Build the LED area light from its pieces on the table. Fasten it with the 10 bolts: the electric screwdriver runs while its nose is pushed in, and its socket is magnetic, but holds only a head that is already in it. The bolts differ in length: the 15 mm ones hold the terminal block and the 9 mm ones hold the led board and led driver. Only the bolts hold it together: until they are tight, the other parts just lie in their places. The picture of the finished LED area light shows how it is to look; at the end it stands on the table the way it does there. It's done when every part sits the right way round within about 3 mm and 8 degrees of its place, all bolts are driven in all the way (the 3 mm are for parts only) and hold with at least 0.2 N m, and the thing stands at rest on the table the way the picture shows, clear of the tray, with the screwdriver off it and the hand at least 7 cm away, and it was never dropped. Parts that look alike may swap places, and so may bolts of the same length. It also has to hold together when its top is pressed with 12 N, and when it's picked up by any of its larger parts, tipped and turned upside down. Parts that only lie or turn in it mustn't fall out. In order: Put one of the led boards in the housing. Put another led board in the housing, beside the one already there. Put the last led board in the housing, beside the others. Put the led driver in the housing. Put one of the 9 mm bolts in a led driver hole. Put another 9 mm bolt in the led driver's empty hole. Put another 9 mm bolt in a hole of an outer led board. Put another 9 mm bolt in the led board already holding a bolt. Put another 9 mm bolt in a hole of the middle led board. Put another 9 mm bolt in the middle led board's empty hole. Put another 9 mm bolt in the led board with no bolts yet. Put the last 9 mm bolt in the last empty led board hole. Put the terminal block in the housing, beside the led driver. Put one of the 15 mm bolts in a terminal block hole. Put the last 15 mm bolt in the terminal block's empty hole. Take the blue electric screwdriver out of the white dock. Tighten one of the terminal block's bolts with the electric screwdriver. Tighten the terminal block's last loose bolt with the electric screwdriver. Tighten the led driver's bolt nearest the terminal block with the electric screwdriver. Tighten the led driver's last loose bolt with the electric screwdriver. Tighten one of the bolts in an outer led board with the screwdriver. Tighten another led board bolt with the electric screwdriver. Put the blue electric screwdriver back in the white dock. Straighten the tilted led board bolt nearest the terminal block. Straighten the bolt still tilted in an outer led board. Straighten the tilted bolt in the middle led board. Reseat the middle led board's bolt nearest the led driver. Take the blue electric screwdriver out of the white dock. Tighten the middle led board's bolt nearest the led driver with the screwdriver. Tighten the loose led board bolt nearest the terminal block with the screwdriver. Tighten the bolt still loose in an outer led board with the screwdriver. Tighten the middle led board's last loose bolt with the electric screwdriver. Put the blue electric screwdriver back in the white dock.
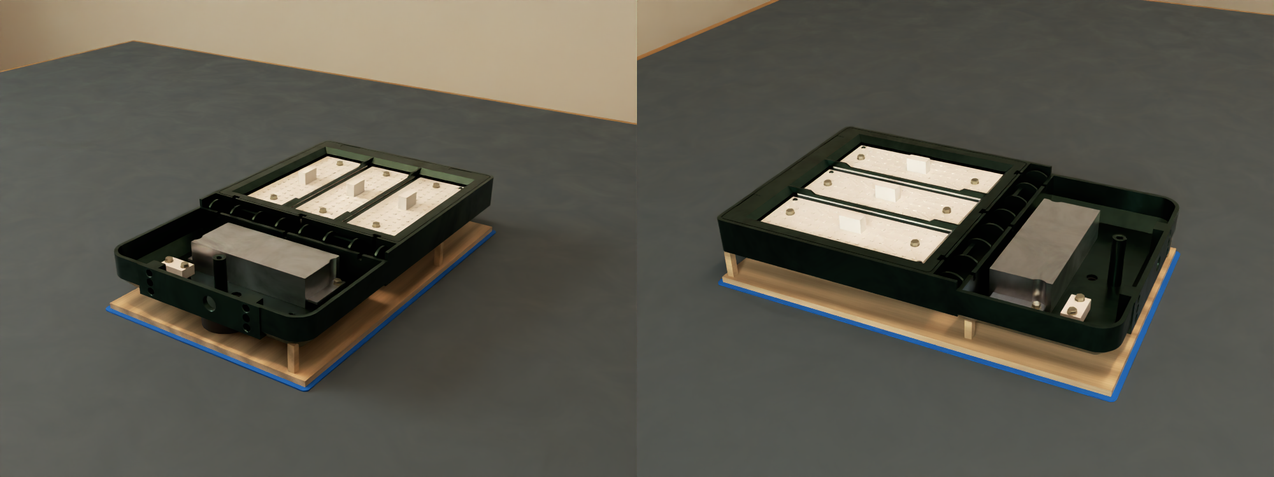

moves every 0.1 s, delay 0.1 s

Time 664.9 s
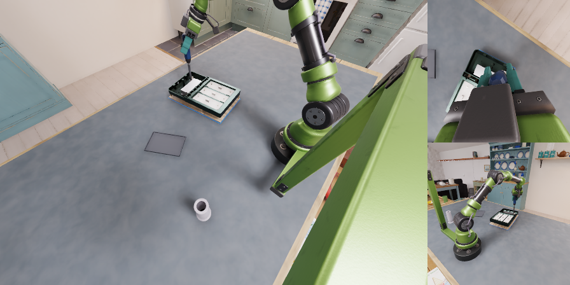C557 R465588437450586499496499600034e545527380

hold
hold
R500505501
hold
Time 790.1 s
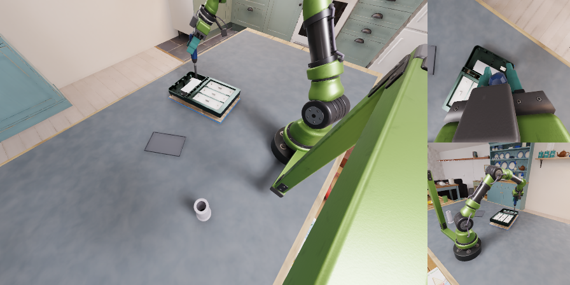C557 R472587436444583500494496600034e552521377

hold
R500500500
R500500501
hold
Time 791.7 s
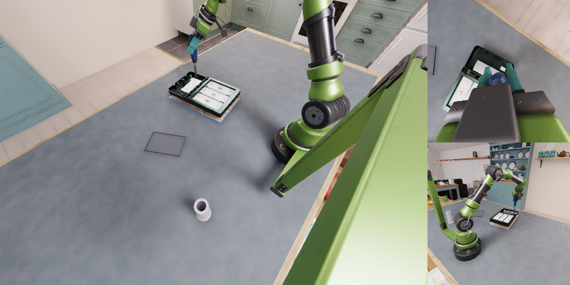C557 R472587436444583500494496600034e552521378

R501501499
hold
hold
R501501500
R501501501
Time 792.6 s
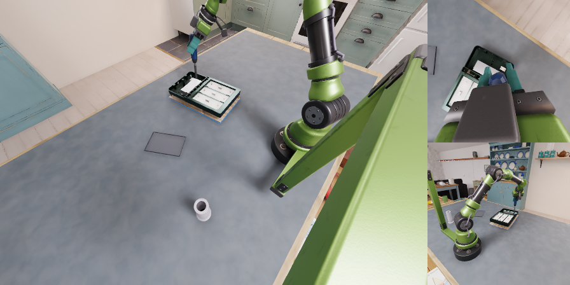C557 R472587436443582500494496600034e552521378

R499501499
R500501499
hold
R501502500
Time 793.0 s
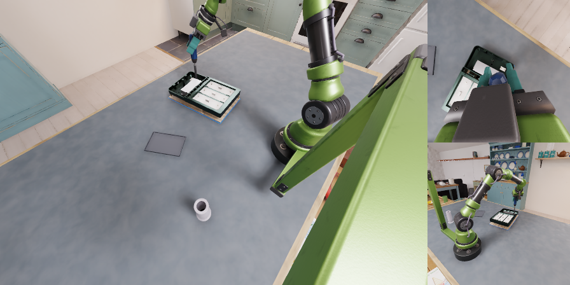C557 R472587436444583500494496600034e552521377

hold
hold
hold
hold
hold
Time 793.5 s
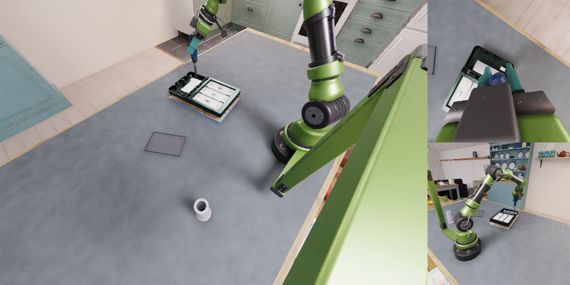C557 R472587436443582500494496600034e552521378

hold
hold
hold
hold
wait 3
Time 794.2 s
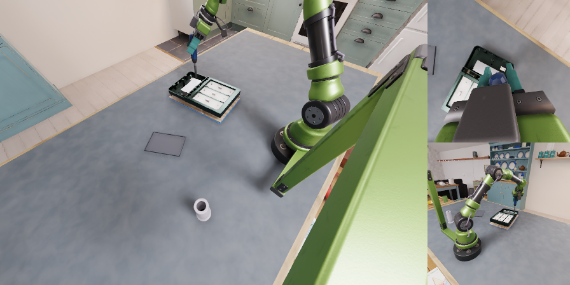C557 R472587436443582500494496600034e552521378

hold
hold
hold
hold
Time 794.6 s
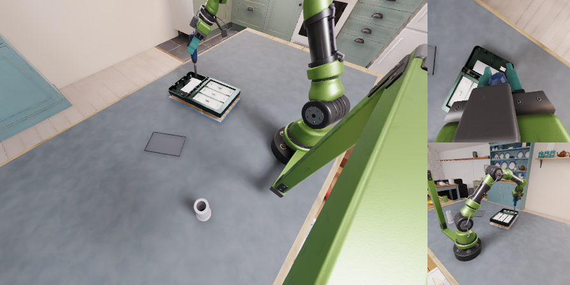C557 R472587436443582500494496600034e552521378

hold
hold
hold
hold
hold
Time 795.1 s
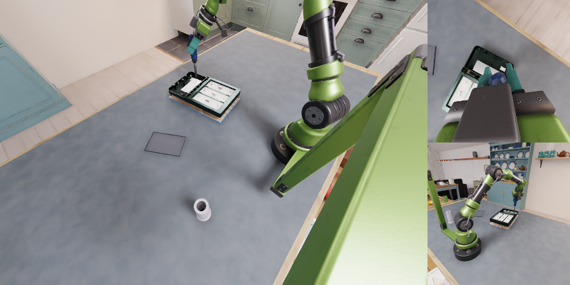C557 R472587436443582500494496600034e552521378

hold
hold
hold
hold
hold
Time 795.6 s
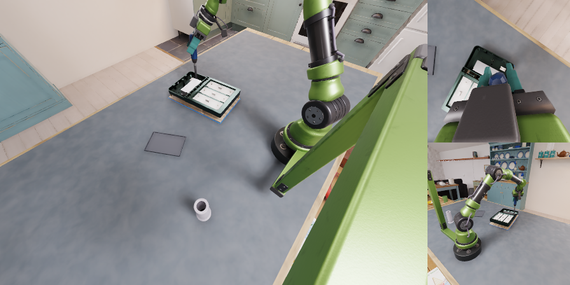C557 R472587436443582500494496600034e552521378

hold
hold
hold
hold
hold
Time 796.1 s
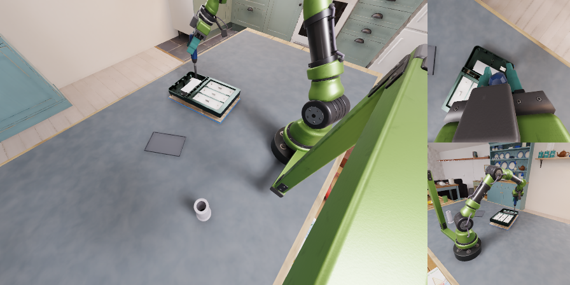C557 R472587436443582500494496600034e552521378

hold
hold
hold
hold
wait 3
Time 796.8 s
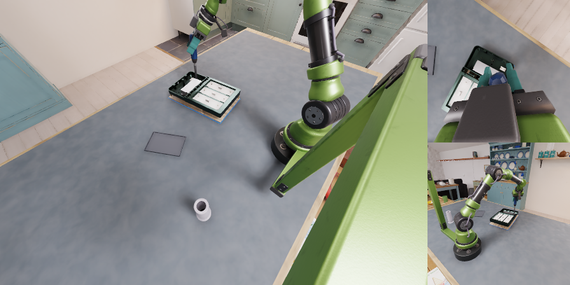C557 R472587436443582500494496600034e552521378

hold
hold
hold
hold
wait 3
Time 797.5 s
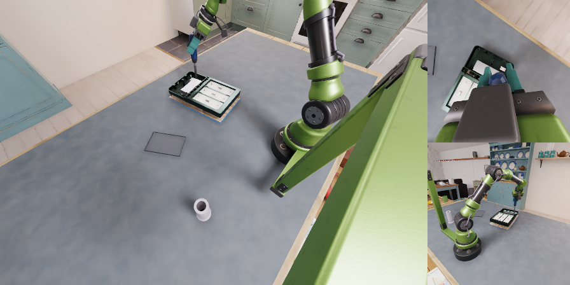C557 R472587436443582500494496600034e552521378

hold
hold
hold
hold
hold
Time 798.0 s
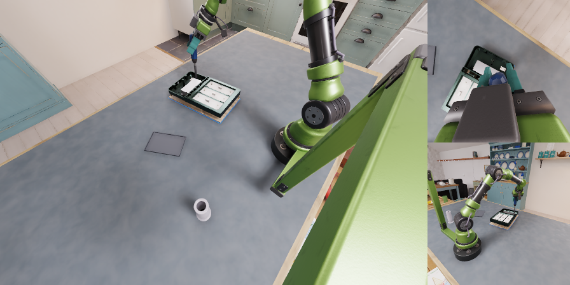C557 R472587436443582500494496600034e552521378

hold
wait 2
R501501499
hold
R502501499
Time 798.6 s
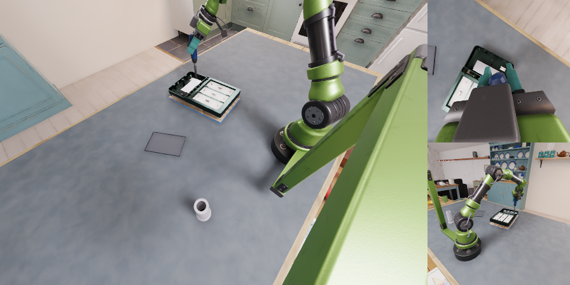C557 R472587436443582501494495600034e553521377

R502502499
R501503500
hold
hold
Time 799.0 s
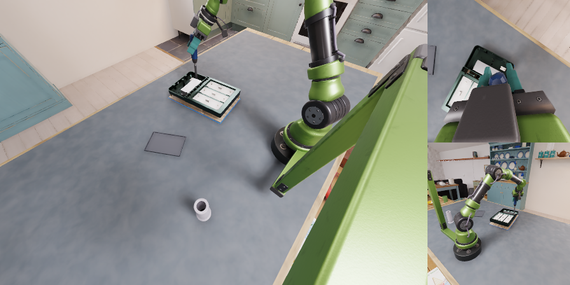C557 R472587436443582500494496600034e553521377

hold
hold
hold
hold
hold
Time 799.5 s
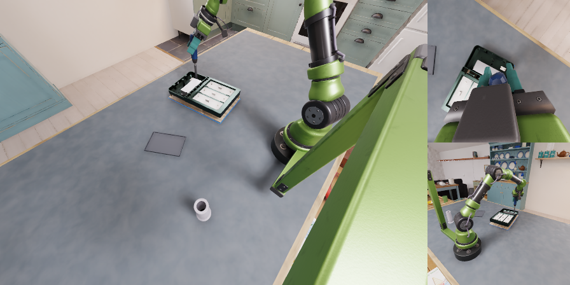C557 R472587436443582500494496600034e553521377

hold
hold
hold
hold
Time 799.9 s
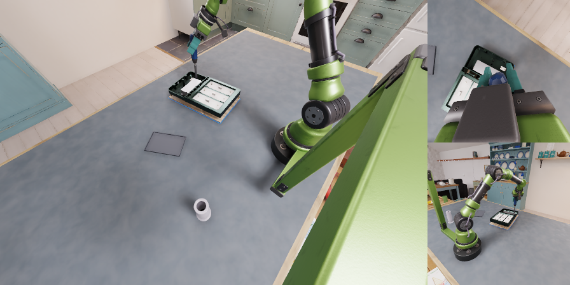C557 R472587436443582500494496600034e553521377

hold
hold
hold
hold
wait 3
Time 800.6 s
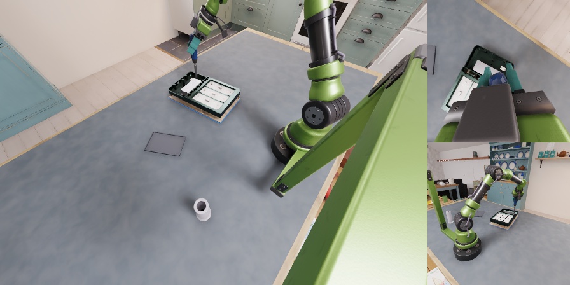C557 R472587436443582500494496600034e553521377

hold
hold
hold
hold
hold
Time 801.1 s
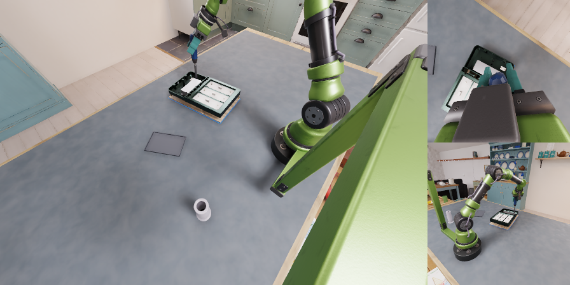C557 R472587436443582500494496600034e553521377

hold
hold
hold
hold
hold
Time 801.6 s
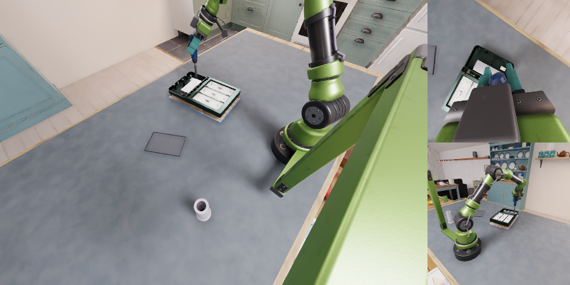C557 R472587436443582500494496600034e553521377

hold
hold
hold
hold
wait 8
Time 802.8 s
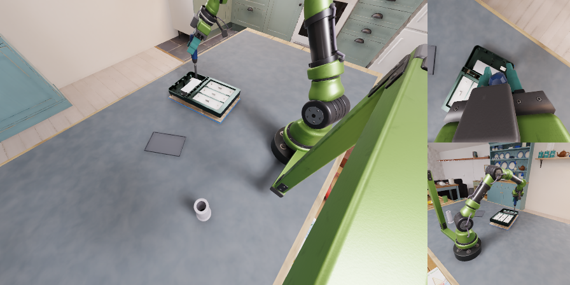C557 R472587436443582500494496600034e553521377

hold
hold
hold
hold
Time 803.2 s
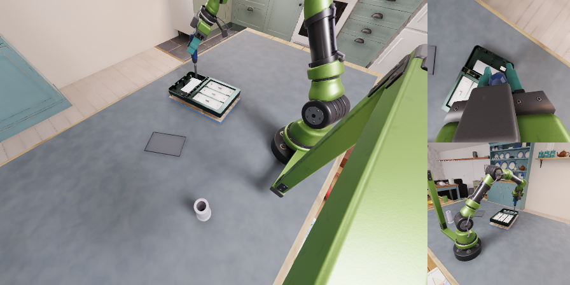C557 R472587436443582500494496600034e553521377

hold
hold
hold
hold
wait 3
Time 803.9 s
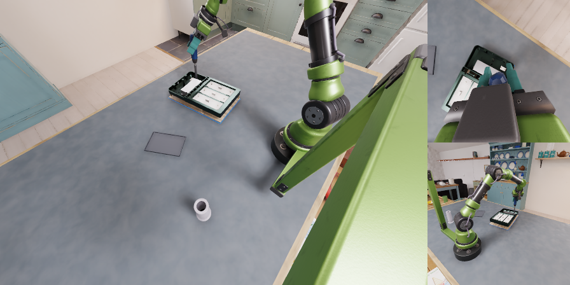C557 R472587436443582500494496600034e553521377

hold
hold
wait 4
R501502500
hold
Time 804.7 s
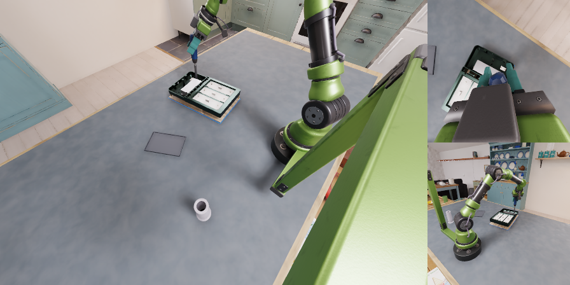C557 R472587436443582500494496600034e553521377

R501502501
hold
R501503500
hold
R501503500
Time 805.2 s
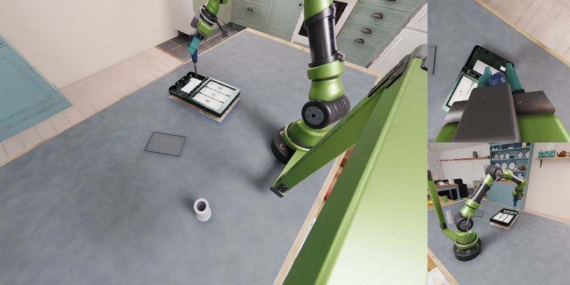C557 R472587436443582500494496600034e553521378

hold
R500503500
hold
R500504500
hold
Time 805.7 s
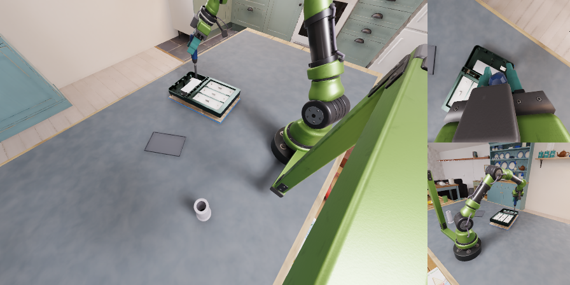C557 R472588436443582500494496600034e553521377

hold
hold
hold
hold
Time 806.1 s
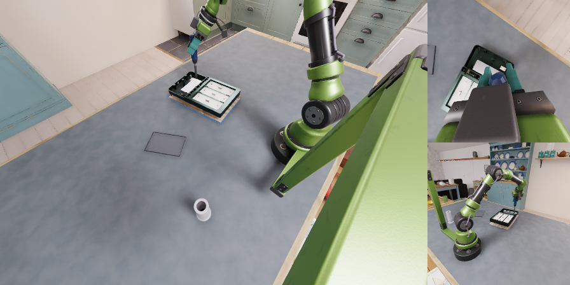C557 R472588436443582500494496600034e553521378

R500503500
hold
hold
R500503500
hold
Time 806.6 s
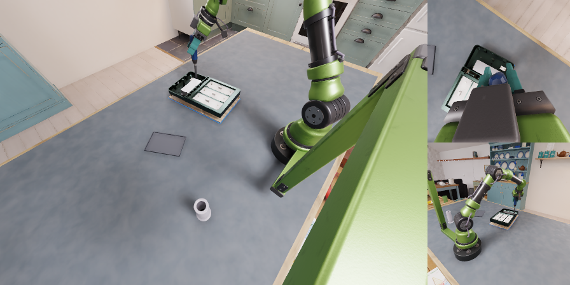C557 R472588436443583500494496600034e553521378

R500504501
hold
hold
hold
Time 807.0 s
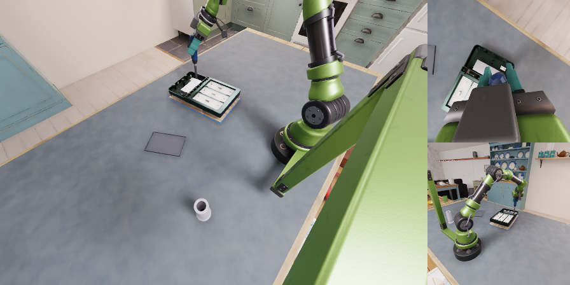C557 R472588436444583500494497600034e552521378

hold
hold
hold
hold
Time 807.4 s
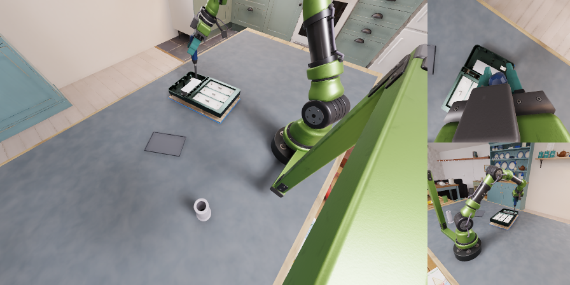C557 R472588436444583500494497600034e552521378

hold
hold
hold
hold
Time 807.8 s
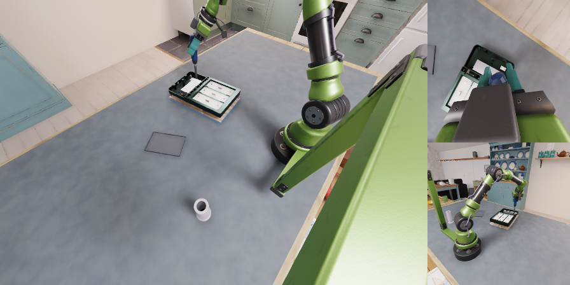C557 R472588436444583500494497600034e552521378

hold
hold
hold
hold
